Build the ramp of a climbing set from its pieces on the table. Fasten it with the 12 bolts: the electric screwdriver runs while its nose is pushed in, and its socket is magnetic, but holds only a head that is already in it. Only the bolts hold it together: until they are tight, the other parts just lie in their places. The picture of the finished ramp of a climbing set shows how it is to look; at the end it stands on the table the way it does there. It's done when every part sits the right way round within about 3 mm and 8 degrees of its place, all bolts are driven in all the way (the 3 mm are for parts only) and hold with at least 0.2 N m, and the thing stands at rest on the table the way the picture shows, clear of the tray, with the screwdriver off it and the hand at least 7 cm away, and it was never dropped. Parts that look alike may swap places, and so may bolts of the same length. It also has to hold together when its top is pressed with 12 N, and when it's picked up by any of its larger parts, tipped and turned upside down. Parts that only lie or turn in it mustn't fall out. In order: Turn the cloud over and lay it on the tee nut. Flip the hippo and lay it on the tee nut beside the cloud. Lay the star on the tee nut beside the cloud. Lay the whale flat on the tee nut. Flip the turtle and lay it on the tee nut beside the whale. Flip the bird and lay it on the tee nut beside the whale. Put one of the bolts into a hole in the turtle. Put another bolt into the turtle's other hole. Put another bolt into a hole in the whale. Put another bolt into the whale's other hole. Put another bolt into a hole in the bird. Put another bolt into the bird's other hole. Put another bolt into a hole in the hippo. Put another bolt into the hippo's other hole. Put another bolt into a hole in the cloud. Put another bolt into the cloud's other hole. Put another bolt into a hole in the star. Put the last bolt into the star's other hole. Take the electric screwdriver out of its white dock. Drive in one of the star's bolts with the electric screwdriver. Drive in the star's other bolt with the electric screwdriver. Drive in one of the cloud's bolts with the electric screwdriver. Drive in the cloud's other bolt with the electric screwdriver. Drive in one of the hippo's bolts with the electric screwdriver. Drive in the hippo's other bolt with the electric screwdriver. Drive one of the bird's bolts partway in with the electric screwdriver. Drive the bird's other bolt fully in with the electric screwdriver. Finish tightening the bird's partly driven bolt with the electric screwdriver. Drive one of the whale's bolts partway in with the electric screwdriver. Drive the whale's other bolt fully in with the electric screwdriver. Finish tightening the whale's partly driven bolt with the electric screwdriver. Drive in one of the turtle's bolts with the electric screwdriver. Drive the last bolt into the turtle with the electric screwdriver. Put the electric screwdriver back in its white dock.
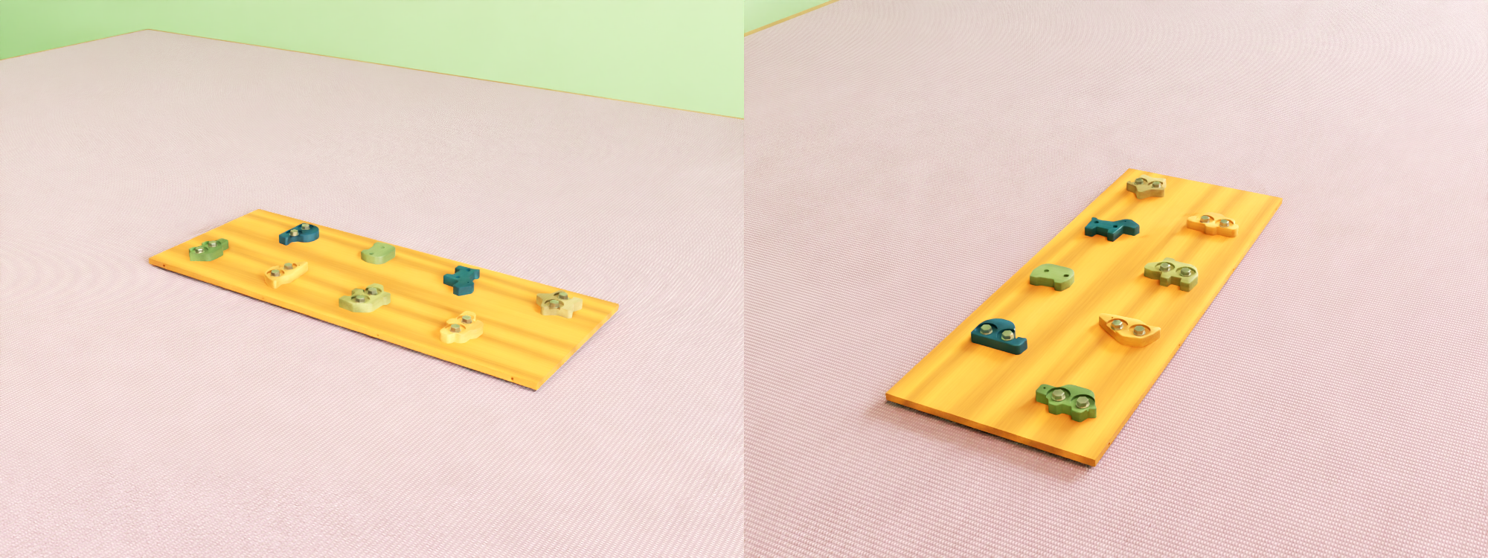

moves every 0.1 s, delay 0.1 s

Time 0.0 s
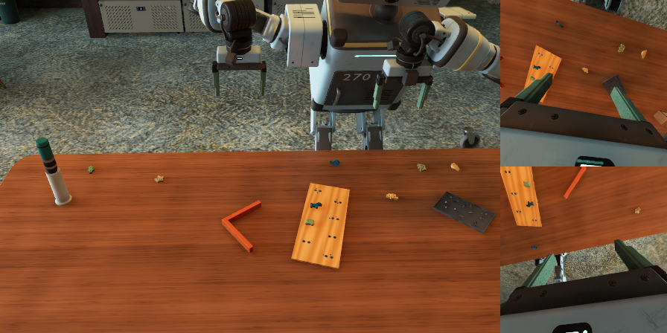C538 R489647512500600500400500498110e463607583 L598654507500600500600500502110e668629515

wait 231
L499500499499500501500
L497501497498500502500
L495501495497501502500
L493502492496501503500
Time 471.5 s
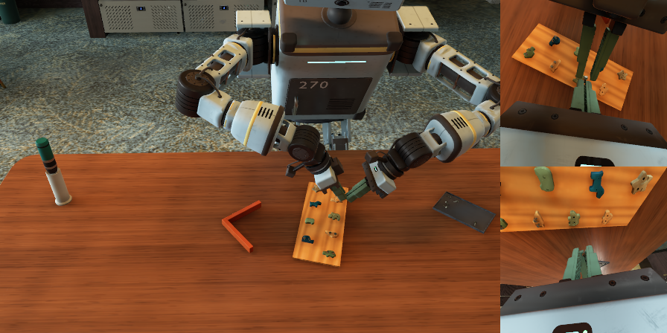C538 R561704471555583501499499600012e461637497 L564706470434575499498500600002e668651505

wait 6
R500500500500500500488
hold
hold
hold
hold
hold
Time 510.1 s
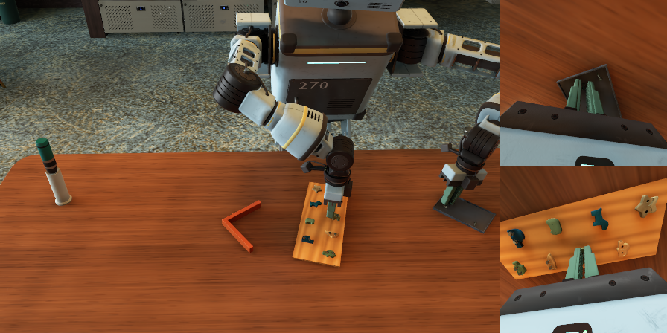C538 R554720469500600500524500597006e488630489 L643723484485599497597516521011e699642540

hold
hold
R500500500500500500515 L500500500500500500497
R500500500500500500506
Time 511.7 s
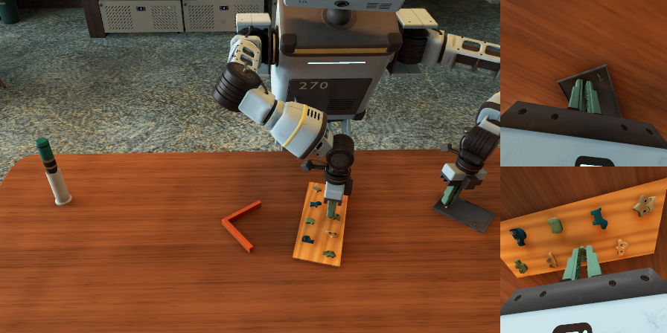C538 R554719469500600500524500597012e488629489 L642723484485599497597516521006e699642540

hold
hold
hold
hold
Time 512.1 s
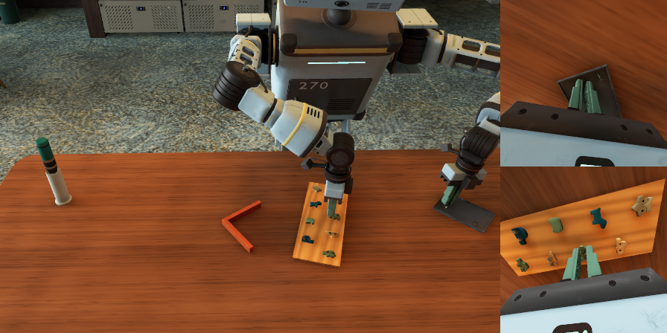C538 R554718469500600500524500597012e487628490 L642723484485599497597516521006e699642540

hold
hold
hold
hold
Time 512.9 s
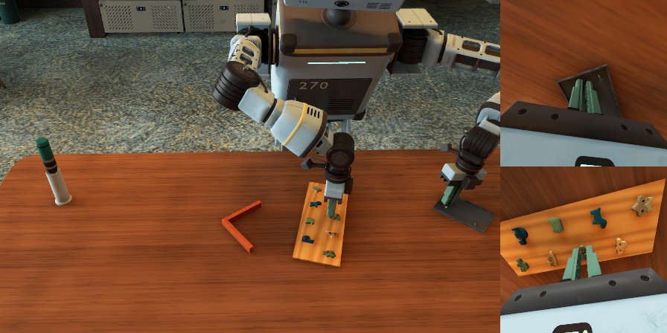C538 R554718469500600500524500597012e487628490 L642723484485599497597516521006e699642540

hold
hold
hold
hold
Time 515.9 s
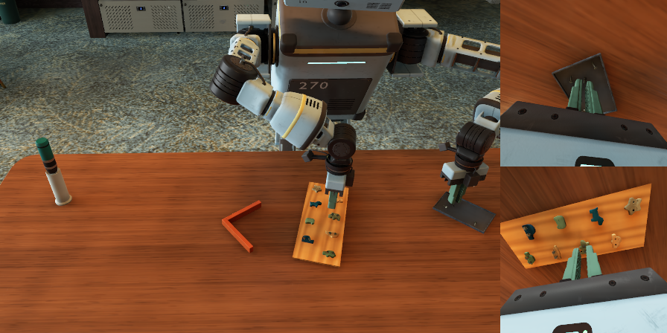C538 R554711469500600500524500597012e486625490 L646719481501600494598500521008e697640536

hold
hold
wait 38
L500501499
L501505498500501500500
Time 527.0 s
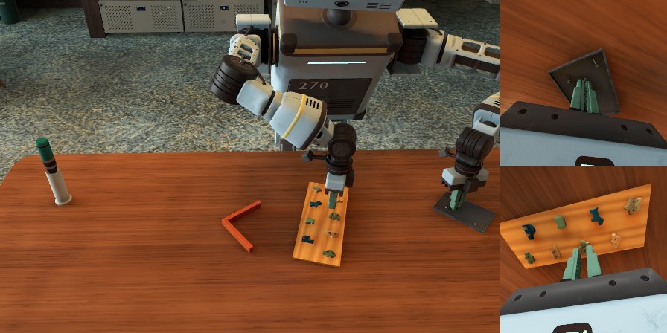C538 R554711469500600500524500597012e486625490 L647723479502600491598500520002e697642536

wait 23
L500499500500500500490
R500499500500499499500 L499496500
R499498500500498497500 L498490499e500493499
R498496500500498494500 L494484499500497502500
R498494500500497492500 L487482498501493505500
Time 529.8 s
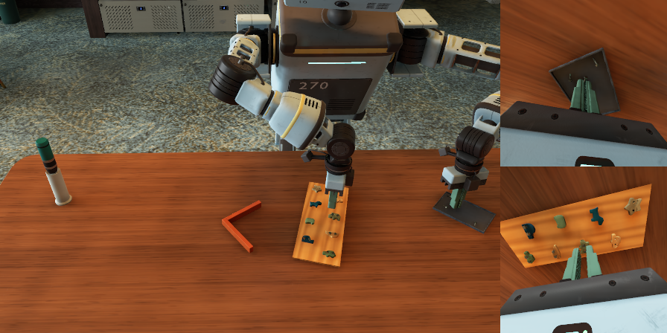C538 R554711469501600500523500597012e485625490 L647722479502600491598500520002e697641535

R498492500500496492500 L476485497502487508500
R497493501500496492500 L466490497502482511500
R497493501500496491500 L459493496503479513500
R497493500499496491500 L456494496504478514500
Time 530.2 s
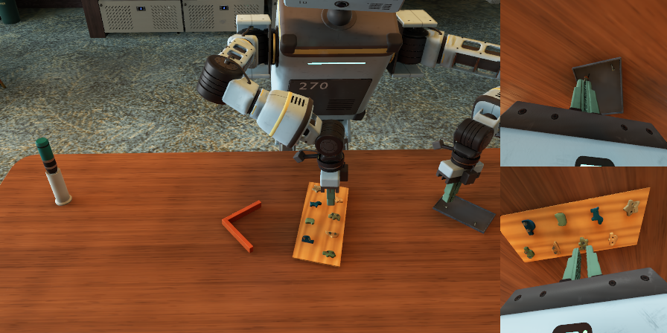C538 R552708470514599500517497598012e476625492 L637715478492599492592510538002e696640533

R498493500499496491500 L456494495505477515500e490501484
R498494501500496491500 L456494495506477515500
R498493501500497491500e482502506 L456493494508477514500
R498492500499497491500 L455494494509478514500
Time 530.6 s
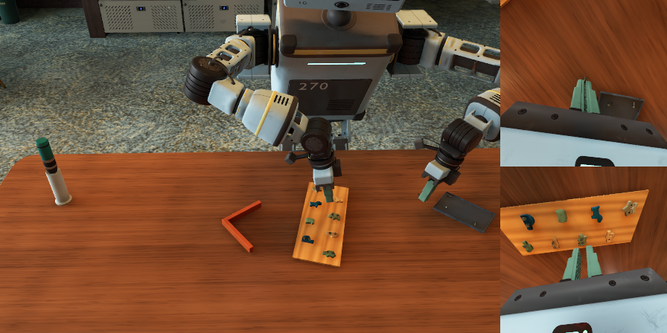C538 R551705470527596501511496599012e467627495 L617712476473596494570524567002e691641526

R497492501499496492500 L455494495510478514500e486505484
R497491500499496491500e482506507 L456493495510478514500
R498492500499497491500 L455495495512479514500e485507484
R497495502499497492500e483511508 L456496496513480514500
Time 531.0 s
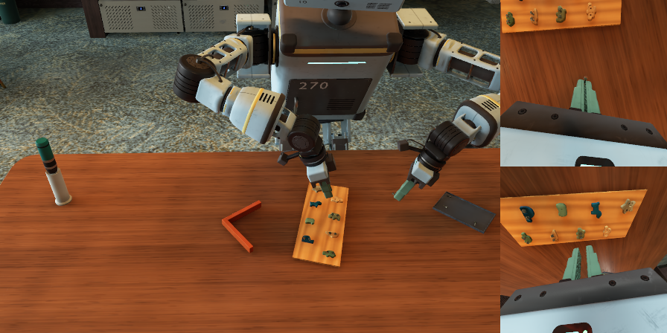C538 R550700470540592500505498600012e460628498 L598709474455589496538523590002e685644518

R498490500498496491500 L456491492513481514500
R499498502499497492500 L459499495514483512500
R505499500499498494500 L463498495511486510500
R511500500499498496500 L469496496507490507500
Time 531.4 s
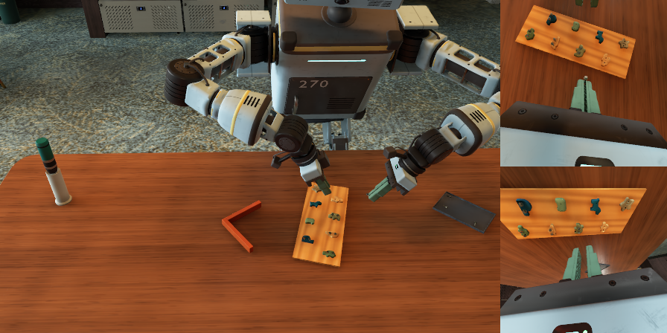C538 R549698470551586501500499600012e453632501 L579707472439580499508507599002e677647511

R517504501 L475499498
R519506502500500499500 L480500499501499501500
R515506501 L486500500
R509504500 L492500500
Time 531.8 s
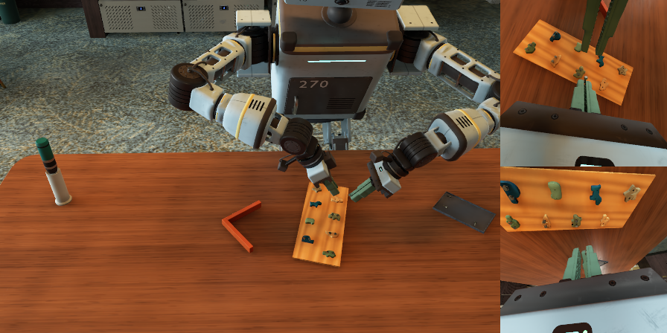C538 R556699471554584501498500600012e457634499 L567706471435576499498500600002e670650506

L496500500
R501500500
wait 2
R500500500
hold
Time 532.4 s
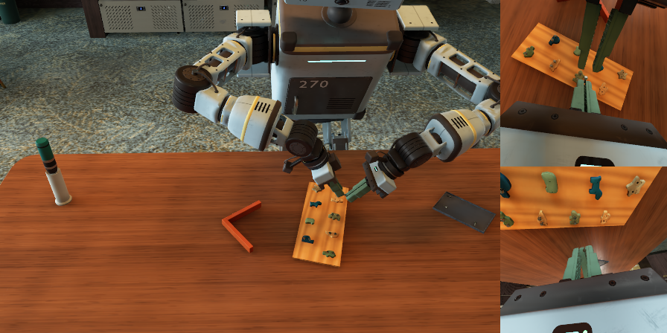C538 R558700471554584501498500600012e459635498 L564706471435576499498500600002e668650505

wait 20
R502503500
R504507500500500499500
R505509501
R505507501
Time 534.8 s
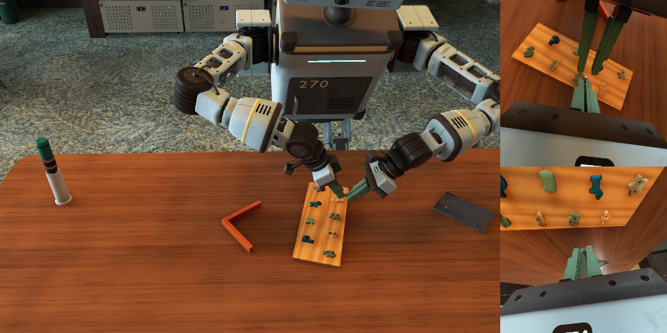C538 R559702471555584501498500600012e460636498 L565706471435576499498500600002e668650505

R504505501
R503503500
hold
hold
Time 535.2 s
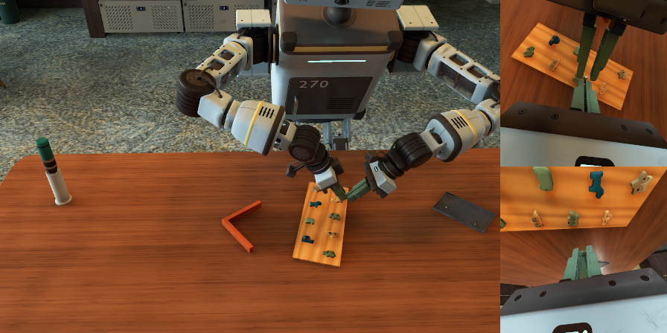C538 R561704471555583501498500600012e461637497 L565706471435576499498500600002e668650505

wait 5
R500500500501500500488
hold
hold
hold
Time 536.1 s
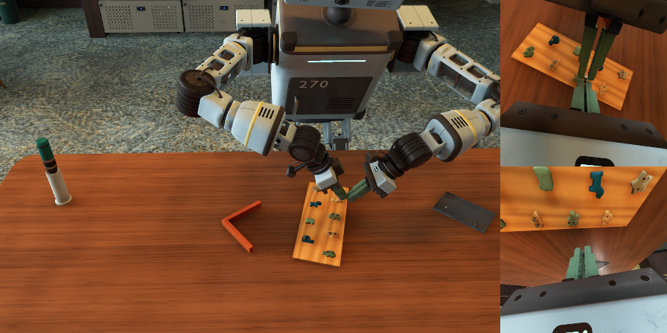C538 R561704471555583501498499600006e461638497 L565706471435576499498500600002e668650505

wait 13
L500500500500500500515
L500500500500500500508
hold
hold
L500500500
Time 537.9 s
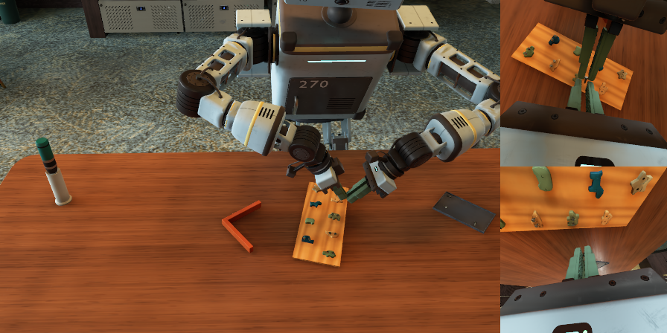C538 R561704471555583502498499600006e461638497 L565706471435576499498500600010e668650505

L501500500
R498498500 L503500500
R496494500 L509500500
R494490501500501502500 L516500501501498500500
R494492507501503507500 L523500502505495498500
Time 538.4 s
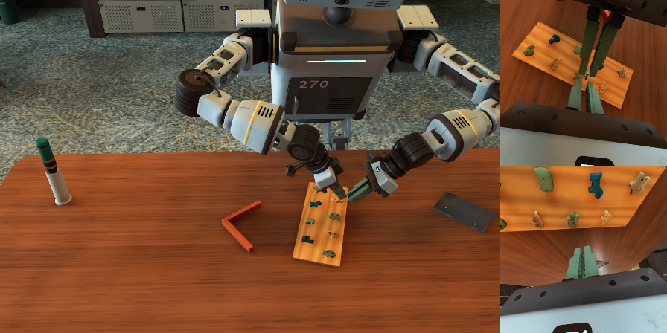C538 R560703471555583502498499600006e460637497 L566706471435576499498500600010e670650506

R495497513502504513500 L527501503509492496500
R498504519503507519500 L529501504513487495500
R500509523503509523500 L530502505516483493500
R500512525502510525500e545474489 L532502505518480491500
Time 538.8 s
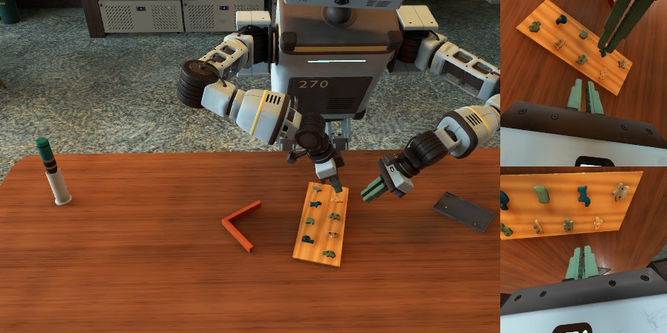C538 R558702476540592501506497600006e465629495 L577706472438579500485488598010e676648511

R499513524501510524500 L532502505518479491500
R498515519500508519500 L531502505517479491500
R497518514500506514500 L531505506517479490500
R499513507500504507500 L531501504516478490500
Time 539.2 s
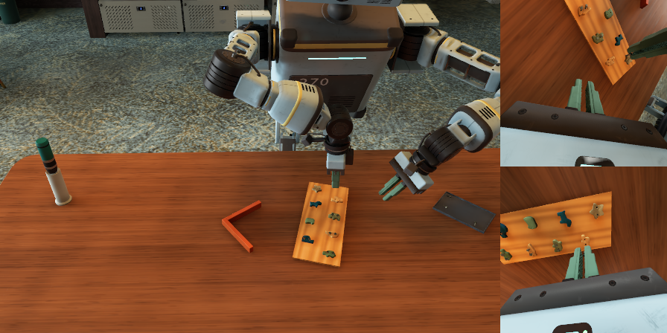C538 R558708486507600500520499598006e484621491 L591708474449586505454468583010e681643515

R500511503 L531502505515478490500
R501506501500500501500 L531502506514478489500
R500502501 L531501507514477489500
L531501507513477488500
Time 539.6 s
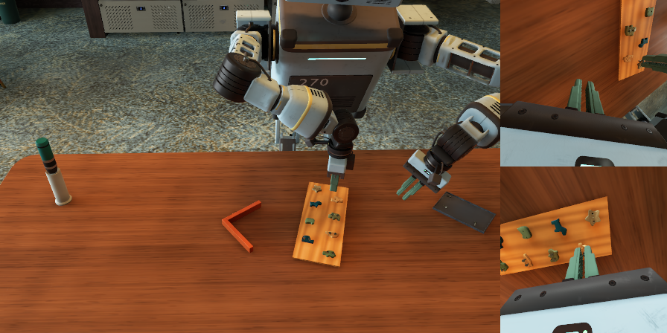C538 R558712488500600500524500597006e489623490 L603708476458591509428461558010e685639519

R500500500 L531501506512477488500e506489506
Re500498500 L531502505511476488500
L531501506511476488500
L531500505510476487500
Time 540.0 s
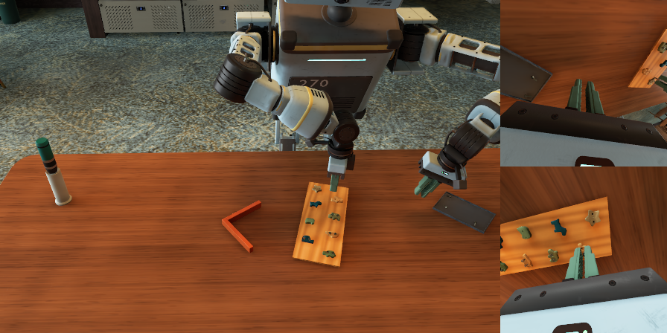C538 R558713488500600500524500597006e489623490 L617709479471595514408468521010e688635522

L531502505509476487500
L530503505507477487500
L527506506507479488500
L521511504505485491500
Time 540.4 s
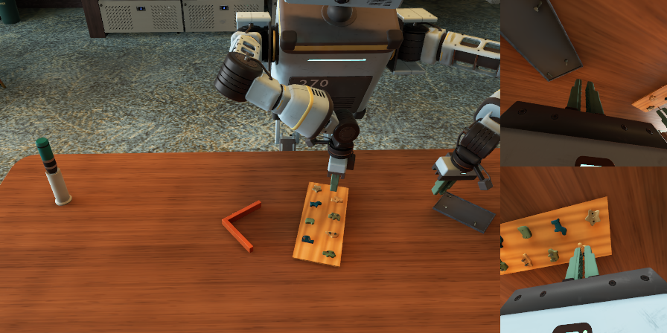C538 R558712488500600500524500597006e489622490 L632710481484597519403489478010e690633525

L514516502503490494500
L507516501
L501513500500499499500
L499507500
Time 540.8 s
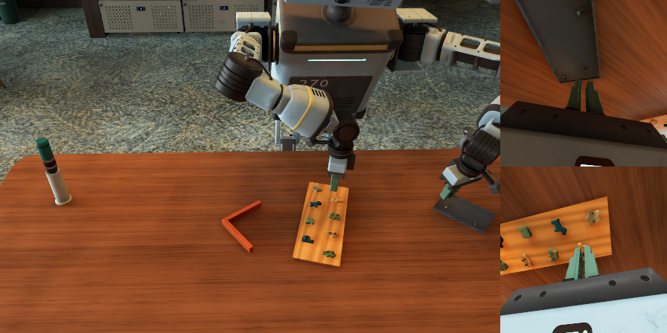C538 R558712488500600500524500597006e489622490 L639716482490597522408500461010e691635525

hold
L500500500
hold
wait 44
R501501499 L501501499498500499505
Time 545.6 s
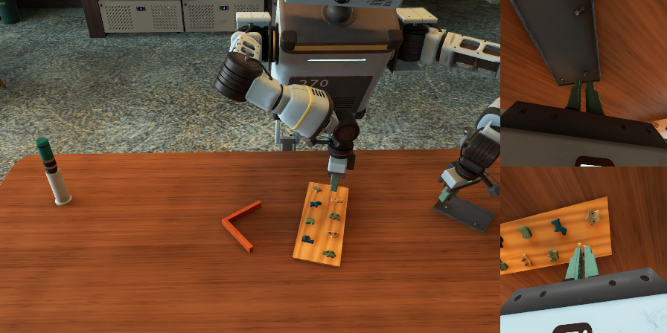C538 R558712488500600500524500597006e489622490 L639717482490597522408500461010e690636525

R503503498 L501503497494499497500
R506506497 L502505495490499495500e502496503
R508509495 L503508493486498494497
R507511495 L503510493487498494500
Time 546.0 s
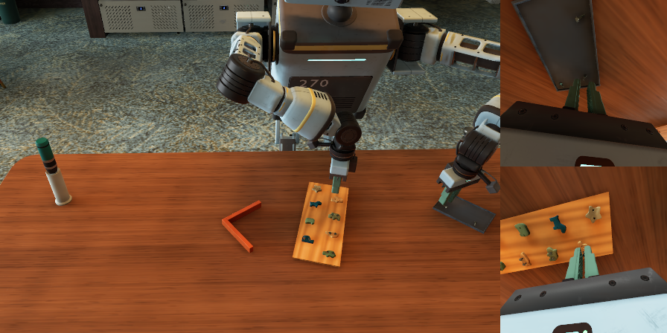C538 R560714487500600500524500597006e491624490 L639719480495599511408500460015e691635526

R504510496 L502510496492499496500
R502508498500500499500 L501507498496500498500
R501505499 L500505499
R501503499 L500503500
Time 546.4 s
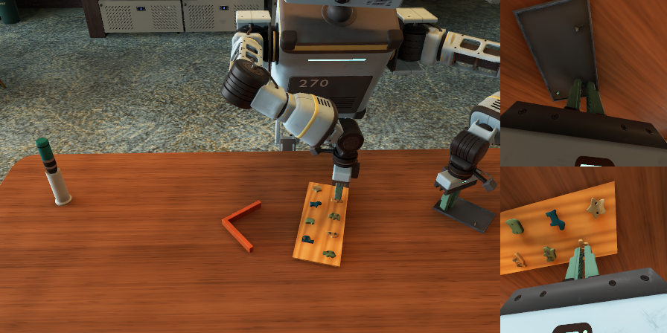C538 R561718486500600500524500597006e493627489 L640722479500600500409500459012e692636527

R501502500
L501501500
R500501500
hold
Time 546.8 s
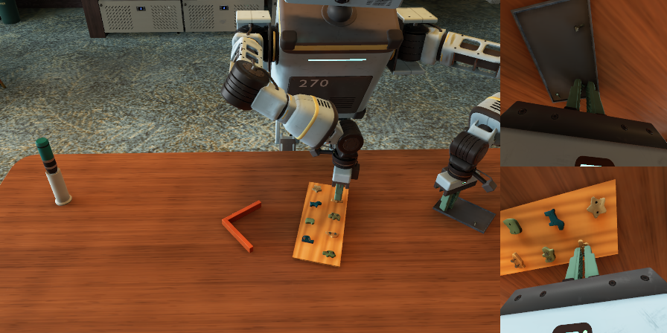C538 R561719486500600500524500597006e493628489 L640723479500600500409500459012e691636527

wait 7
R500501500
R500502500
R500502500
hold
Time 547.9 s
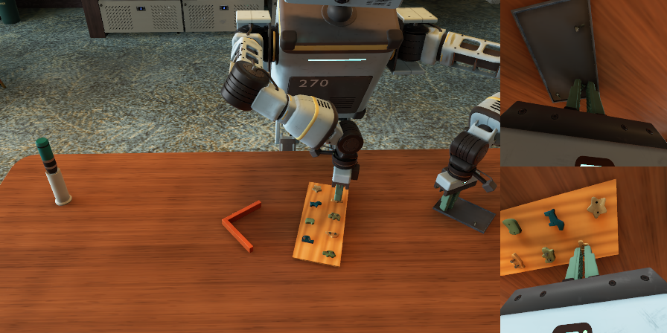C538 R561719486500600500524500597006e493628489 L640723479500600500409500459012e692636527

R500501500
hold
hold
hold
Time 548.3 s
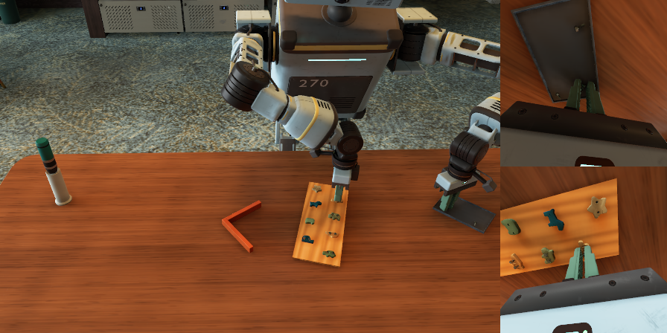C538 R561720485500600500524500597006e493628489 L640723479500600500409500459012e692636527

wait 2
R500500501500500500514 L500500500500500500497
R500500500500500500506
R500500500
R500500500500500500497 L500500500500500500497
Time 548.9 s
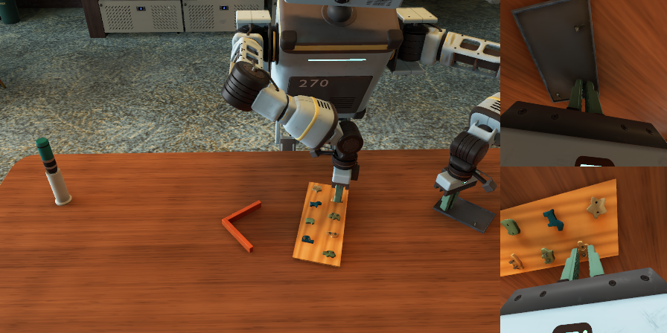C538 R561720486500600500524500597020e493628489 L640723479500600500409500459007e692636527

hold
R500500500500500500497
hold
hold
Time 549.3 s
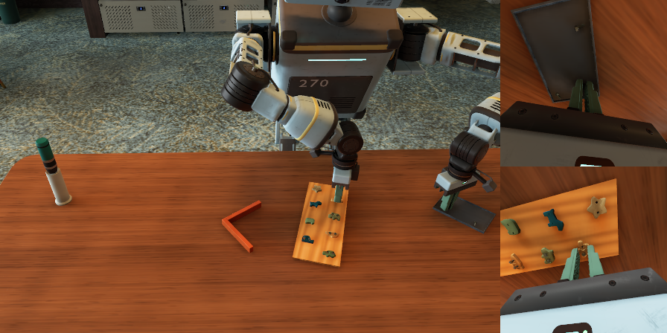C538 R561720486500600500524500597014e493628489 L640723479500600500409500459006e692636527

hold
hold
hold
R500498500500500500503
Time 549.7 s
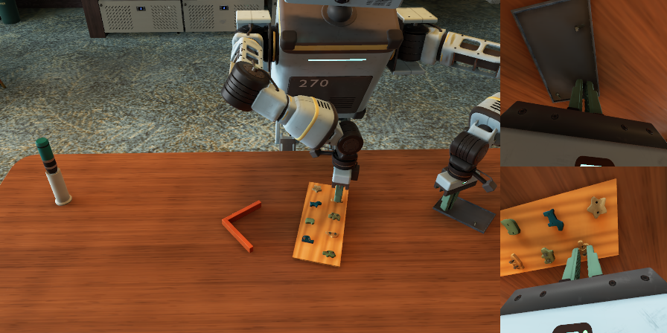C538 R561720486500600500524500597014e493628489 L640723479500600500409500459006e692636527

R499495500
R499495500500500500497
R500496500
R501497500
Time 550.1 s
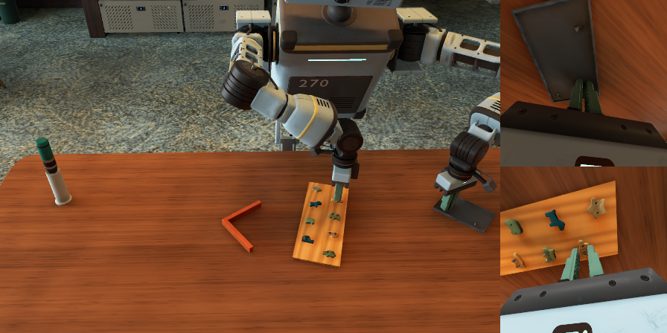C538 R561718486500600500524500597013e493627489 L640723479500600500409500459006e692636527

hold
hold
hold
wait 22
R500490500
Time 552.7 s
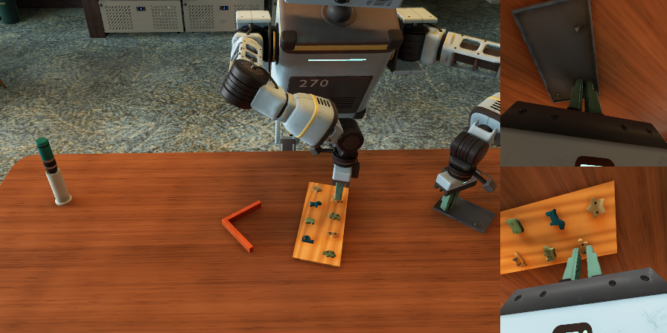C538 R561718486500600500524500597013e493627489 L640723479500600500409500459006e692636527

R500479500 L500498500
R500482500 L501497499
L503497498
R500499500 L504498496
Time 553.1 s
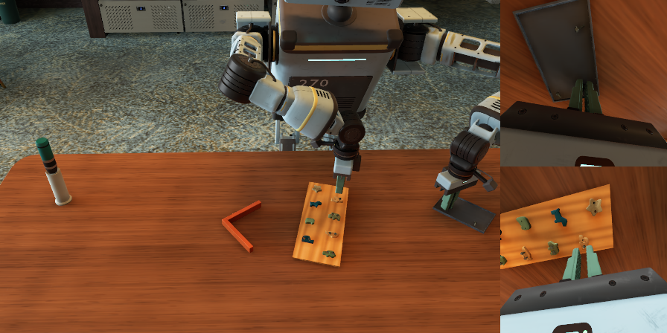C538 R561711486500600500524500597013e491624490 L641722479500600500409500459006e692636527

L505500495
L503502497
hold
L500501500
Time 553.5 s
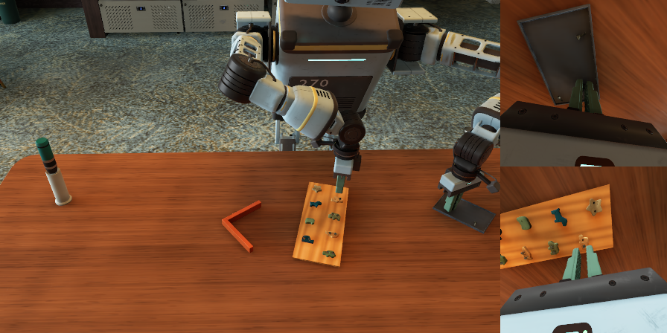C538 R561711486500600500524500597013e491623490 L642723477500600500409500459006e692636527

L500501500500500500505
hold
hold
hold
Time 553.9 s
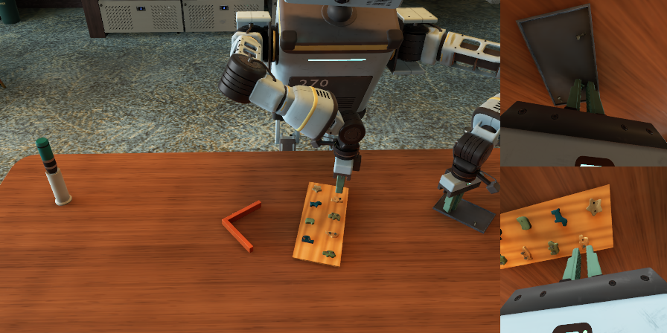C538 R561711486500600500524500597013e491623490 L642723477500600500409500459011e692636527

hold
L500499500
L500497500
L499493503502500501500
L497490506504500502503
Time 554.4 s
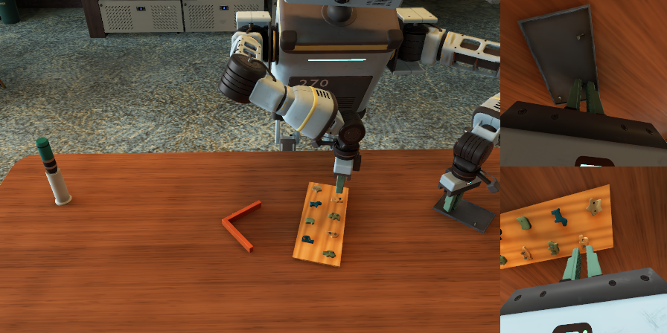C538 R561711486500600500524500597013e491623490 L642722477500600500409500459011e692636527

L496489507505500503500
L497491507505500502495
L498495505503500501500
hold
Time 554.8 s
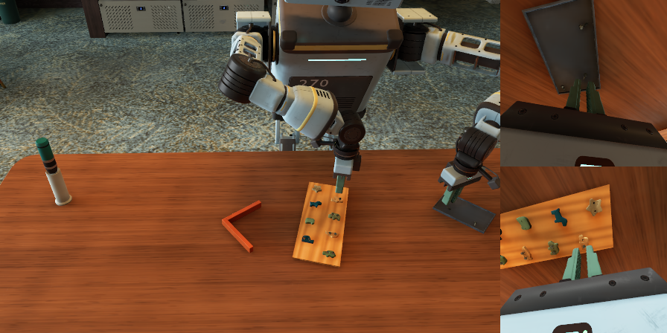C538 R561711486500600500524500597013e491623490 L641718480497600507409500459012e692635528

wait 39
L500501500500500500505
L500503500500499500500
L500507500500498500500
L500510500500497500500e498501497
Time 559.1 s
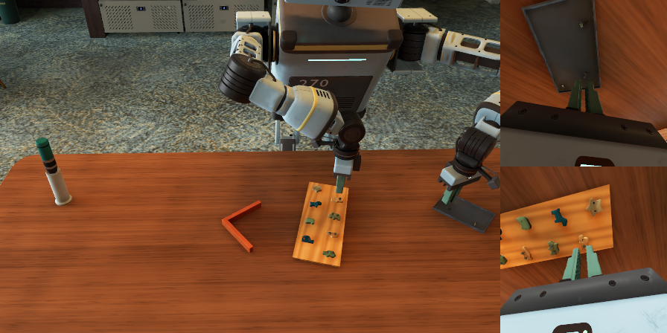C538 R561711486500600500524500597013e491623490 L641718480497600507409500459008e692635528

L500510500500497500505
L499508500500498500497
L500505500
L500503500
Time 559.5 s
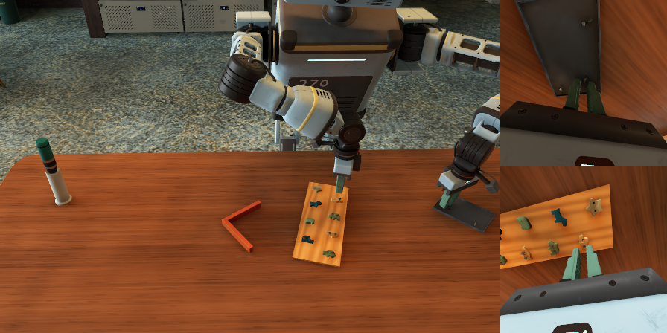C538 R561711486500600500524500597013e491624490 L640722481496600508411500455013e692636527

hold
hold
hold
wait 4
L500500500500500500497
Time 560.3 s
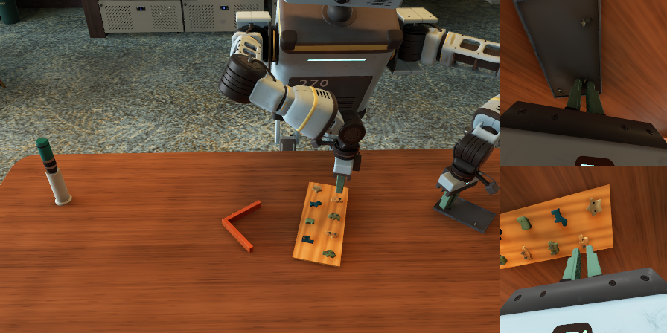C538 R561711486500600500524500597013e491624490 L640723481496600507411500455010e691636527

hold
L500500500500500500497
hold
hold
